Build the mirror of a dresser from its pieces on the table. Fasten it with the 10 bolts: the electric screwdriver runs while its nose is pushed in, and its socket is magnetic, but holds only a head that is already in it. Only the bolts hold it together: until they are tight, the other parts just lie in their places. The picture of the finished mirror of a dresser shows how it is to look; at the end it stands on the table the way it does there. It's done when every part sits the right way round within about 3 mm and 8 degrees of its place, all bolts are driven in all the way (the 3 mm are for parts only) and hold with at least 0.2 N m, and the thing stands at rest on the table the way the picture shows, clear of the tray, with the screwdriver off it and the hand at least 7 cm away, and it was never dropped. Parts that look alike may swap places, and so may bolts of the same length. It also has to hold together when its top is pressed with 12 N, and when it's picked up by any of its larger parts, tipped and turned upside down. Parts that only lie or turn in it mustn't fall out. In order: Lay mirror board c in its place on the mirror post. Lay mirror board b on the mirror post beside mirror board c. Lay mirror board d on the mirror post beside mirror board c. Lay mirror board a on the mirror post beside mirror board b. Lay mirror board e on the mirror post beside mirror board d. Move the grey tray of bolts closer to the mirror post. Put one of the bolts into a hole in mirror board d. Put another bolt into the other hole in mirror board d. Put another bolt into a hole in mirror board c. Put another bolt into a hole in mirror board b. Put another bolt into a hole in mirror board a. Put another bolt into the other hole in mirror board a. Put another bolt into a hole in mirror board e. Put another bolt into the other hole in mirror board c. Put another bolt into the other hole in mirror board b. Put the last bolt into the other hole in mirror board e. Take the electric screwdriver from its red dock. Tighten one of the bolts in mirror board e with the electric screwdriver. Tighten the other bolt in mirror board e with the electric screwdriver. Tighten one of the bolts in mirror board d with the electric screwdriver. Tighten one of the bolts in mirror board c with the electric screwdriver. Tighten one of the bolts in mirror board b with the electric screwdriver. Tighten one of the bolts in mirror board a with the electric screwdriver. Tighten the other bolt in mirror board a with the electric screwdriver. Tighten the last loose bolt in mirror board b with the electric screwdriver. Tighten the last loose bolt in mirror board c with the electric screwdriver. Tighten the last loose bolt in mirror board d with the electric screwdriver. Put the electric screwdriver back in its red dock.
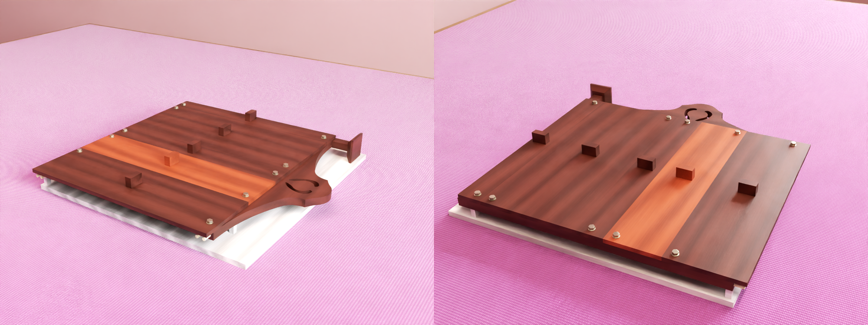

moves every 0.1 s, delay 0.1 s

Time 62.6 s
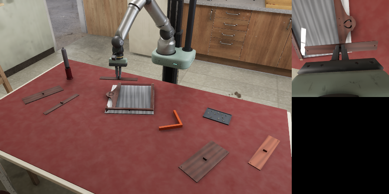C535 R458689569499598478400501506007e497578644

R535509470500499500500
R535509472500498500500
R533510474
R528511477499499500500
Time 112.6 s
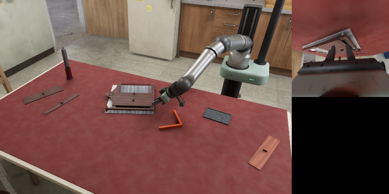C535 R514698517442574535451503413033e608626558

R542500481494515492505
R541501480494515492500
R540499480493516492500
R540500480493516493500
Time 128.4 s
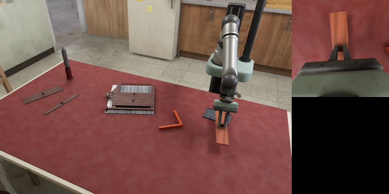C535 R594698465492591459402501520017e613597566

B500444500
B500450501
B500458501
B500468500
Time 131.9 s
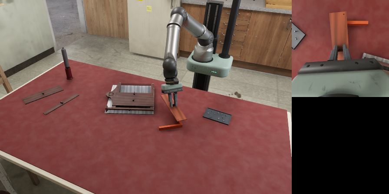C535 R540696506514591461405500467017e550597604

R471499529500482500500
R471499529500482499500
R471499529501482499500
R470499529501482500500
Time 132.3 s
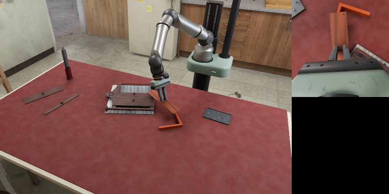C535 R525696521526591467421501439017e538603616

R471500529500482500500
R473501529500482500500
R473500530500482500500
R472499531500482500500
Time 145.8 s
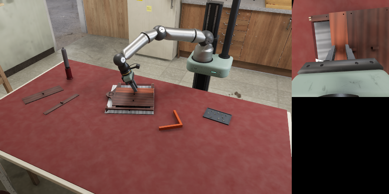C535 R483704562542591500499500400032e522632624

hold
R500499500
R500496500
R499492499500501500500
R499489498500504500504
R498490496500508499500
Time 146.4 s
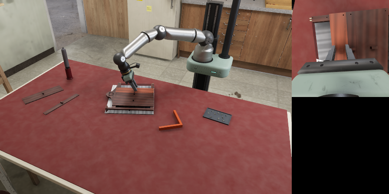C535 R483703562541591499498500400032e522631624

R495492494500511499500
R494495492500515499500
R493498491499517499500
R492499490499518499500
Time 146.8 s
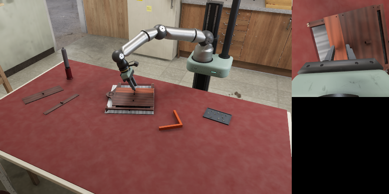C535 R482699559542591492481501402036e522630624

R493500490500518499500
R493500490499518499500
R492500490499519499504
R492500490499519499500
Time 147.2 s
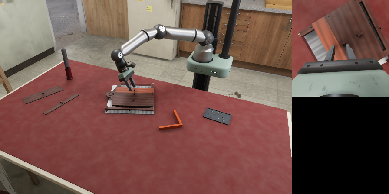C535 R479699555539590480455500411036e522630625

R492499490499518499500
R491499491499518499500
R492499490499518499500
R492500490499518499500
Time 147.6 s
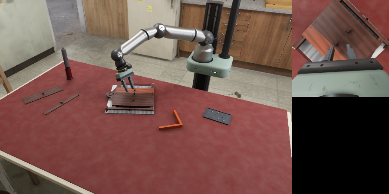C535 R475698550534589468431500428040e522629627

R491500490498519499500
R491501491498519500500
R492500491499518500500
R492500490499518500500e500493504
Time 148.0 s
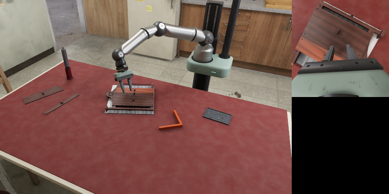C535 R472699545524588458413500451040e522626629

R492500490499518500505
R492500492498518500500
R493500491498518500500
R491500492499518500500
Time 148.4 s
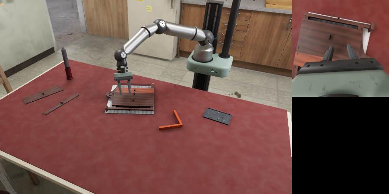C535 R469699540512587452403500477045e522622630

R492500490499518500500
R492499491498517500500
R493499494498515500503
R494500495499511500500
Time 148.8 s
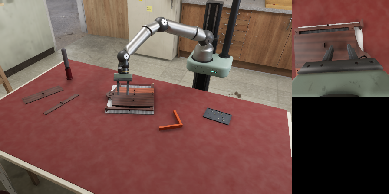C535 R465699536498586448400500504045e525618628

R496500496500507500500
R497500498500504500495
hold
hold
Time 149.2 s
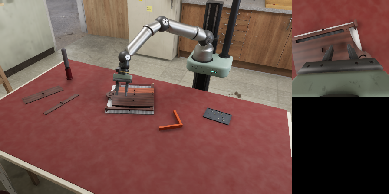C535 R463698534492585448401501517043e526617626

hold
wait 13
B500496500
B500486500
B501473500
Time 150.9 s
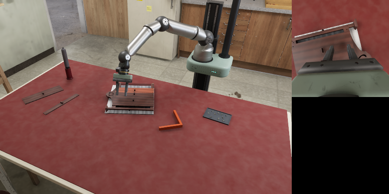C535 R462698534492585448401500517043e525617626

R499501501 B501462500
B500453501
B500446501
B500441501
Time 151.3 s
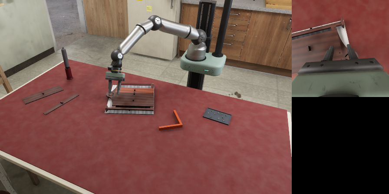C535 R448698540492585448401500517043e511617632

B500438500
B500437500
B500438501
B500442501
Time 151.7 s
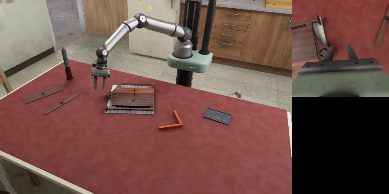C535 R423699552492585448401501517043e486617644

B500448500
B500455500
B500464501
B500475501
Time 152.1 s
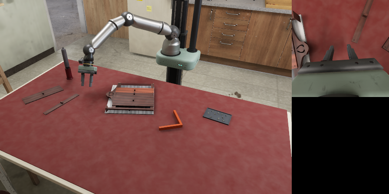C535 R401699562492585448401501516043e464617653

B500487500
hold
hold
hold
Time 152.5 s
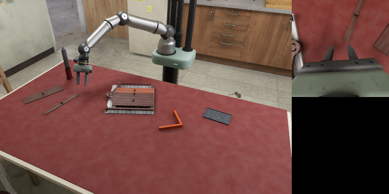C535 R395699564492585448401501516043e458617656

hold
hold
hold
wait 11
R499501499500501500500
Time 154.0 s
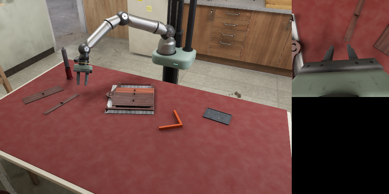C535 R395699564492585448401501516043e458617656

R498501498500503500500
R496503495499506500500
R492505493499510500500
R489508491499513501500
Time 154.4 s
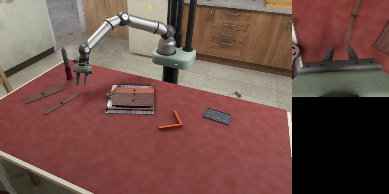C535 R394700563488585448403501523043e459617655

R488509489499515501500
R487510489499516500500
R487510489499515501500
R489510491499513501500
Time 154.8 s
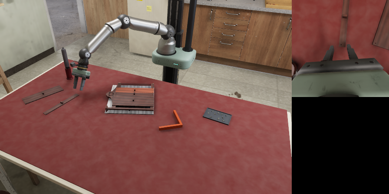C535 R389703558478584451409501542043e461620647

R492510493500510501500
R495509496500507501500
R497506497
R499504499500501500500
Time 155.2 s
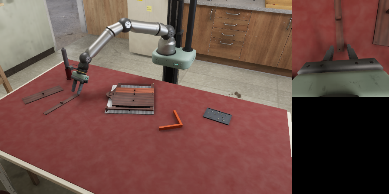C535 R385708555469584455418500557043e463623640

hold
hold
hold
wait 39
R499502500
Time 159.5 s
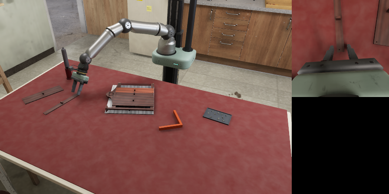C535 R385709555469584455418500557043e463624639

R499504500
R500506499
R500506499
R500506499
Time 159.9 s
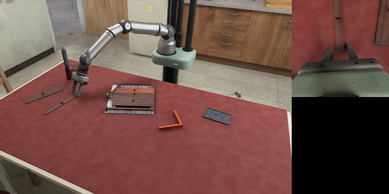C535 R384711554469584455418500557043e463625639

R500504500
R501502500
hold
hold
R500500500500500500460
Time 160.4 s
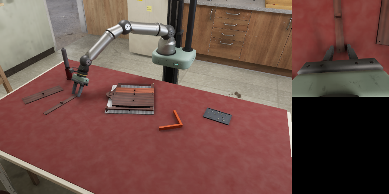C535 R385712554469584455418500557043e463626638

R500500500500500500460
R500501500500500500466
hold
hold
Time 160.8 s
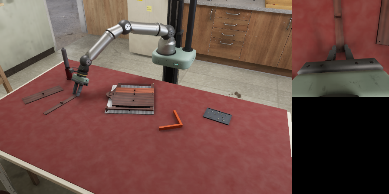C535 R385712554469584455418500557027e463626638

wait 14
R500500501
R502499502500497500500
R503499503500495500500
R504499504500492500500
R507499504500488500500
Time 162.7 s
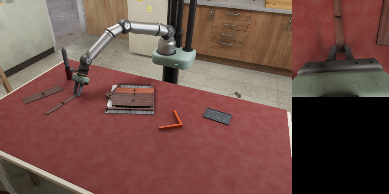C535 R386712555472584453415500552027e462626640

R508499506500486500500
R509499506500486500500
R509500506500486500500
R509500506499485500500
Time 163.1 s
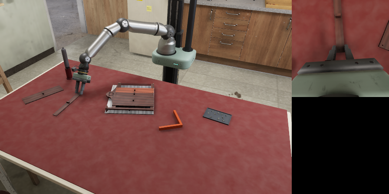C535 R390712558482584448406500533027e458626647

R508500506499485499500
R508500506500485499500
R508500506500485500500
R508501506500485500500
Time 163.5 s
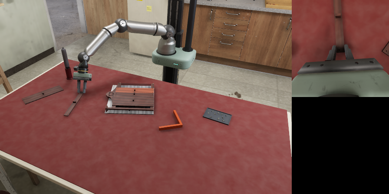C535 R394712561495584445401501510027e455629654

R508500506500485500500
R508500506500485500500
R508500507500486500500
R508501506500486500500
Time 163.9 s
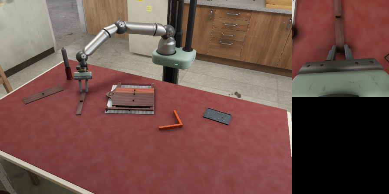C535 R397712565507583445401500487027e453632657

R508500505500485500500
R508500506500486499500
R507500505500488499500
R506501505500490500500
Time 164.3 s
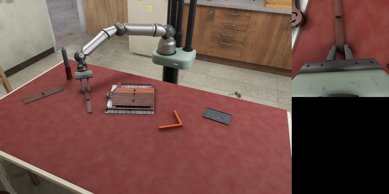C535 R401711568519583448406501466027e452636657

R504501503500493500500
R502500502500496500500
hold
hold
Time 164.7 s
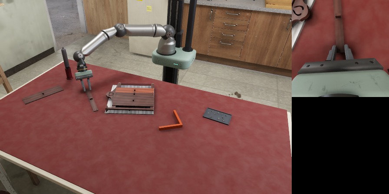C535 R402712569524583450410500457027e452638657

hold
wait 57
R500500500500500500515
R500500500500500500513
hold
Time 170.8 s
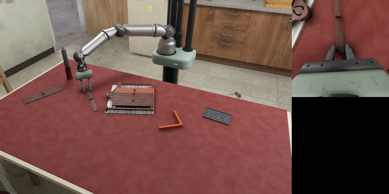C535 R402712569524583450410500457042e452638657

hold
R500499500
R500496500
R500493499500502500500
R501491498501504500500
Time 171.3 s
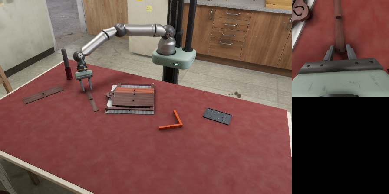C535 R402711569524583450410500457040e452638657

R502490496501507500503
R502492493501511501500
R502494491501515501495
R503496490501517500500
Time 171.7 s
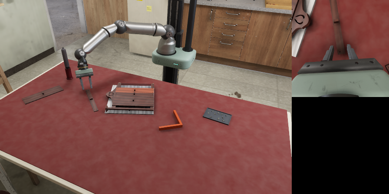C535 R403708567519584449406501465043e453631658

R504498490502518500500
R504498490502518500500
R504498489502517500500
R503498490502517500500
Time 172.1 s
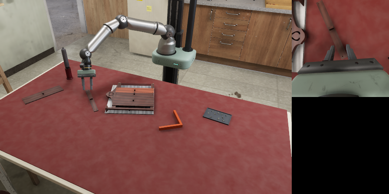C535 R405706561504585448400501495038e456622656

R504498489502518500500
R504497489501518500503
R503497489501518500497
R503498490502518500500
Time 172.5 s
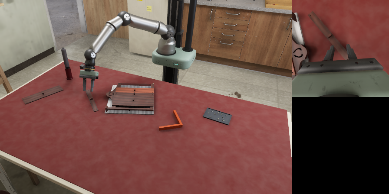C535 R406705556490587451402501522041e462614648

R504497490502518500500
R504498490502518499500
R503498490502518499500
R503499490502517499500
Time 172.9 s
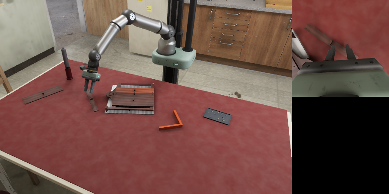C535 R407704551478588458412501548035e471609637

R503498490501517499497e518500478
R503498490501518499500
R504499490502518499500
R505499490502518499500
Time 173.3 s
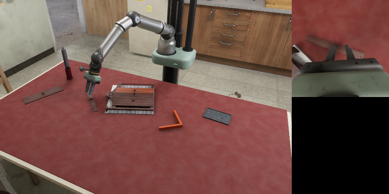C535 R408704546470590467429501570032e479610626

R504499491501517499500
R503501492501515499500
R503505494501513499503
R502508496500509500500
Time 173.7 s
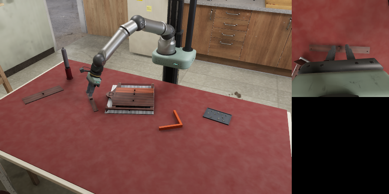C535 R409703542464591478449501586032e486614617

R501508497500505500496
R500508499
R500505500
hold
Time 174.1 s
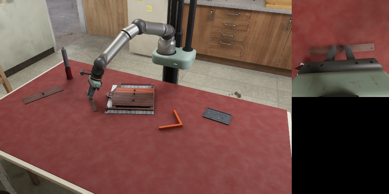C535 R410707541463591482458501591031e488618614

hold
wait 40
R500501500
R500503500
R500505500
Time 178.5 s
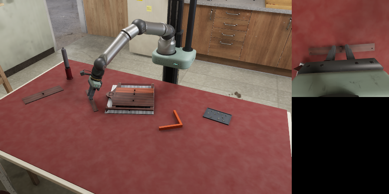C535 R410708541463591482458501591031e487618614

R500506500
R501506500
R501505500
R500503500
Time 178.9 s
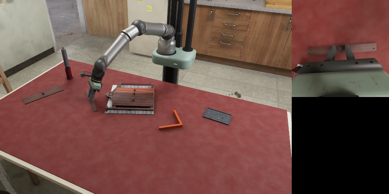C535 R410710541463591482458501591031e487619613

R500502500
hold
R500500500
R500500500500500500469
hold
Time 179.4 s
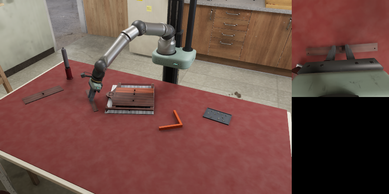C535 R410711541463591482458501591031e487620613

hold
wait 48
R500499500
R499497500
R500493500
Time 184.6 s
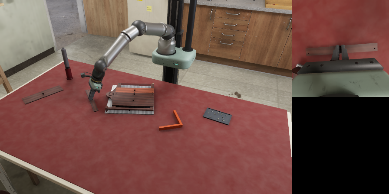C535 R410711541463591482458501591007e487620613

R501487500
R503482498500499500500
R509480495500496500500
R516478492500492500500
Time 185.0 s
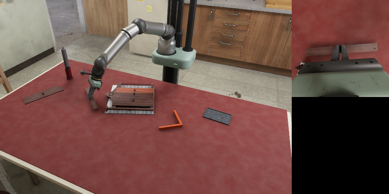C535 R410705540463591481457501590007e488617614

R525479489500488500500
R533483486500485500500
R537486484500483500500
R540489482501482499500
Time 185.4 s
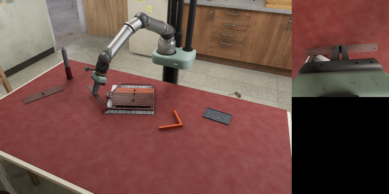C535 R421697536466591475442501581007e492607616

R540492481501482499500
R540494480500482500500
R539495481499482500500e503492505
R539496482500481500500
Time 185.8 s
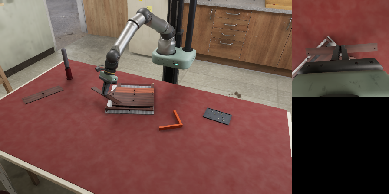C535 R440693527475591467422501562007e496601618

R539496483500481500500
R541498482500482500500
R541501483500482500500
R541504484500482499500
